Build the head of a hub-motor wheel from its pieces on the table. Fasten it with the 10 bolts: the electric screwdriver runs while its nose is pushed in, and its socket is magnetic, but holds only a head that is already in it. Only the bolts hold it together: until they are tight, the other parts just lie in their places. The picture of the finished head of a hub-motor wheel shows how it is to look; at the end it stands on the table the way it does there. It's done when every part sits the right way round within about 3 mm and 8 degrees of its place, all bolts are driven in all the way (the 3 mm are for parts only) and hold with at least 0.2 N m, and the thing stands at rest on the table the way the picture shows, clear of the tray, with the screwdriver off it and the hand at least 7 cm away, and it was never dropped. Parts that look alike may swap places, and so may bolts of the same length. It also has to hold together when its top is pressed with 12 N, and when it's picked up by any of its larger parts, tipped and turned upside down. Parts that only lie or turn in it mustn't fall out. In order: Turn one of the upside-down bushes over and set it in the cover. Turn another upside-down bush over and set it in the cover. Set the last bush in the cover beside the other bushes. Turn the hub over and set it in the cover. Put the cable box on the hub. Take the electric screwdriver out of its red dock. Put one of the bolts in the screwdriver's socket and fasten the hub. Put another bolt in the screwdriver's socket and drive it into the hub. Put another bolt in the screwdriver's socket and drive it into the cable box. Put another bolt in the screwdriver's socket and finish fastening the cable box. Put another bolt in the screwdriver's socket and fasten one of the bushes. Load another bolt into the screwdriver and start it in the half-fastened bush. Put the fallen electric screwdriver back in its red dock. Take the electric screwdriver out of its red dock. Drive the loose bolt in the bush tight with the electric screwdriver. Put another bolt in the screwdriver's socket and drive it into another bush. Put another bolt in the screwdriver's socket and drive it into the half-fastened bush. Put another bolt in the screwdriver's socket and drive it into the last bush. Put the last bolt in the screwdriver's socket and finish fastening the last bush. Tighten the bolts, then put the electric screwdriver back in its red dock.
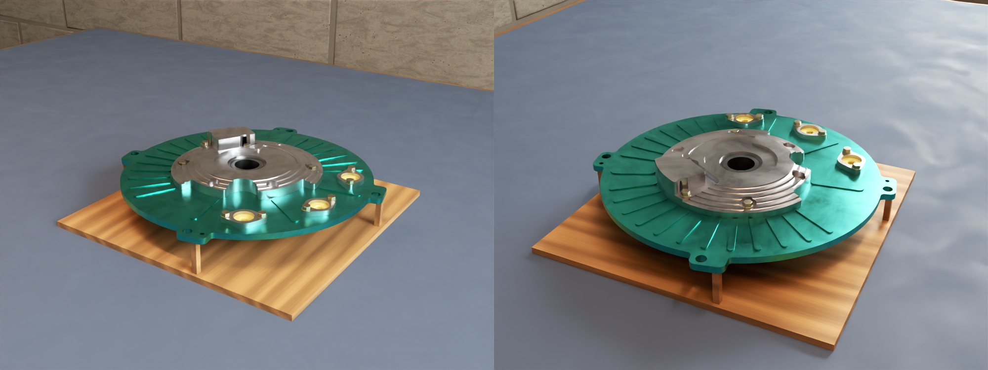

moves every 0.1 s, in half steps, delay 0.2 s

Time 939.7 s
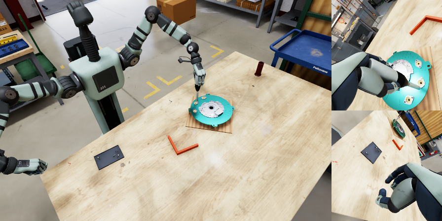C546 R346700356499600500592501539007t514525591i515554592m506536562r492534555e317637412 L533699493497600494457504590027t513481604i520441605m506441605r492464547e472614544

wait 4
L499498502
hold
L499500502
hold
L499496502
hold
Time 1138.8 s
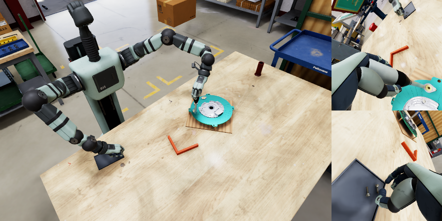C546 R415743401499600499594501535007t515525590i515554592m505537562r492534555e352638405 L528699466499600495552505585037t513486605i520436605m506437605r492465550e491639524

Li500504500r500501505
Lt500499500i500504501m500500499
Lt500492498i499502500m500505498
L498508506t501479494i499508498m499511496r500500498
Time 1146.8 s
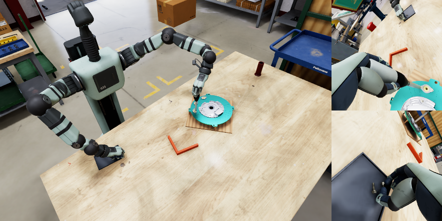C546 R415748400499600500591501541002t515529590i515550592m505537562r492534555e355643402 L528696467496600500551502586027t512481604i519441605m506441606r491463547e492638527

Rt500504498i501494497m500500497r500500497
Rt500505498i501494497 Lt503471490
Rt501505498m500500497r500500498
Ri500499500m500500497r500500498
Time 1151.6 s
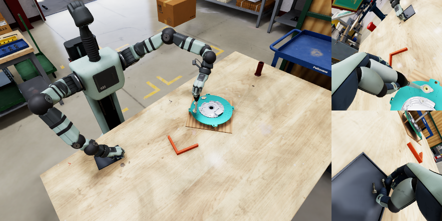C546 R415749400499600500591501541004t515527590i515551592m506537562r492534556e357642403 L528696467496600500551502586027t512481604i519441605m505441606r491463547e492638527

R497486501
R498482499
R498480499
R499480502
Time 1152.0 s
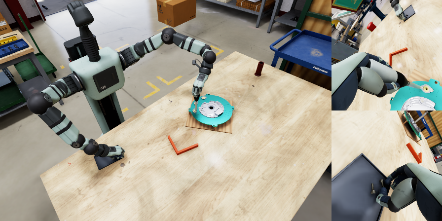C546 R415747401499600500591501541003t515528590i515551592m506537562r492534556e356641403 L528696467496600500551502586027t512481604i519441605m505441606r491463547e492638527

R499484502
R497490501
R497496501
hold
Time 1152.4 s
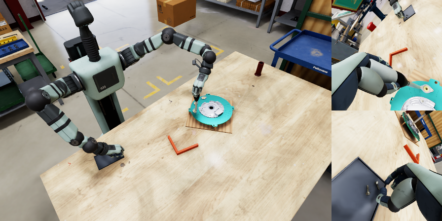C546 R415743400499600500591501541003t515528590i515551592m506537562r492534556e355638405 L528696467496600500551502586027t512481604i519441605m505441606r491463547e492638527

hold
hold
hold
R497498501
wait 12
Rt500499500i500501500
R499502502500496500500 Li499514496
R501506504500490500500
R503512505500486500500
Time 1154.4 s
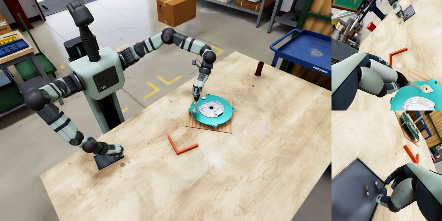C546 R415743401499600500591501542004t515528590i515552592m506537562r492534556e355638405 L528696467496600500551502586027t512481604i519441605m505441606r491463547e492638527

R503518505500484500500
R501518503500488500500
R499514502
R497508501 Lt503471490
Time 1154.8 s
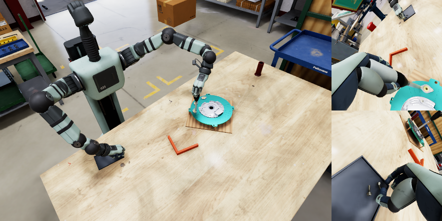C546 R416747401499600500586501552004t515527590i515552592m506537562r492534556e359641404 L528696467496600500551502586027t512481604i520441605m505441606r491463547e492638527

R497504501
R497502501
hold
Rt500501500i500499500
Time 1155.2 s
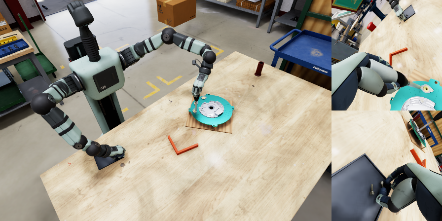C546 R416748401499600500585501552004t515527590i515552592m506537562r492534556e359642403 L528696467496600500551502586027t513481605i520441605m505441606r491463547e492638527

hold
Rt500503499i500497499m500500499r500500499
Rt501505498i501495498m500500497r500500497
Rt501506497i501494497
Rm500500497r500500498
Rt500504499i500497499m500500497r500500498
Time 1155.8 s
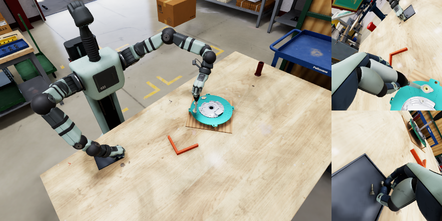C546 R416748401499600500586501552000t515532588i516547590m506537560r492534553e359642403 L528696467496600500551502586027t513481605i520441605m505441606r491463547e492638527

Rt499496503i499504503m500500503r500500502
Rt499496503i499504503m500499504r500500503
R496500501
R494500498
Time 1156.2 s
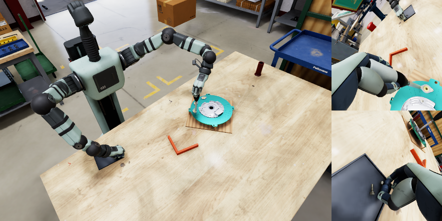C546 R416748401499600500586501552000t515532590i515548591m506536561r492534554e359642403 L528696467496600500551502586027t513481605i520441605m505441606r491463547e492638527

R490500497
R489502496
R490502499
R492500499
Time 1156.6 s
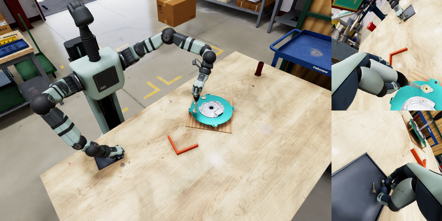C546 R415748401499600500585501552000t515530590i515549592m506536562r492534555e359642403 L528696467496600500551502586027t513481605i520441605m505441606r491463547e492638527

hold
hold
hold
hold
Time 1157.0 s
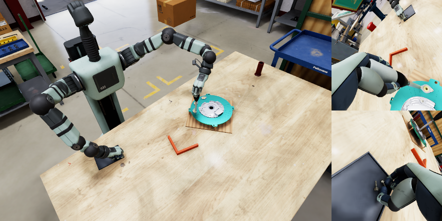C546 R413749401499600500586501552000t515530590i515549592m506536562r492534555e358643403 L528696467496600500551502586027t513481605i520441605m505441606r491463547e492638527

hold
R497500501
R497502501t500501500
Rt500502500i500499500
Rt501504498i501497498m500501499r500500499
R498502499t501506497i501495497m500500497r500500497
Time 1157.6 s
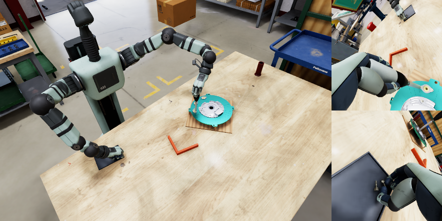C546 R414749401499600500586501552000t515530590i515549591m506536562r492534555e358643403 L528696467496600500551502586027t513481605i520441605m505441606r491463547e492638527

Ri501495497
R497500501m500500497
Rt500504498m500500497r500500498
Rr500500498
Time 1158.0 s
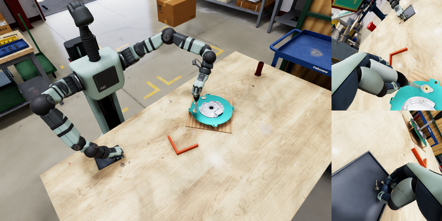C546 R414749400499600500586501552000t515534589i516546590m506536559r492534553e358643403 L528696467496600500551502586027t513481605i520441605m505441606r491463547e492638527

R497500501m500500497r500500498
R497502501r500500498
Rm500500498r500500498
R497500501i500496499m500501498r500501498
